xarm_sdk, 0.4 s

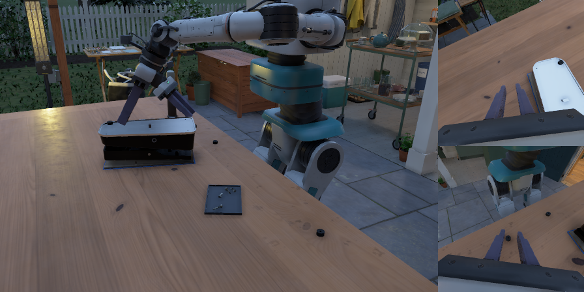R 329 -245 825, -60 34 -72, 56 82 -8, 34. L 641 146 961, 47 -14 -87, -31 -95 -1, 28. Base. Camera 754 1157 1282, -34 -86 -38, -93 37 0
right.set_servo_cartesian([328.6, -245.1, 824.8, -173.6, -43.6, 141.3])
right.set_gripper_position(226)
left.set_servo_cartesian([641.3, 146.2, 961.3, -179.0, -29.5, -18.5])
left.set_gripper_position(183)
base.move(0.0, 0.0, 0.0)

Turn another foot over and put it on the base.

right.set_servo_cartesian([318.4, -250.3, 801.2, -179.9, -42.0, 153.4])
base.move(0.0, -0.1, 0.0)
